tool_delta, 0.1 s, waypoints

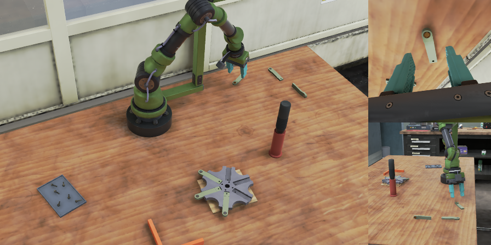R 246 1229 1645, 17 95 26, -84 0 55, 50. Camera 1290, 2 68 74, 100 -3 0

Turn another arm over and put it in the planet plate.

R503500510501492500479
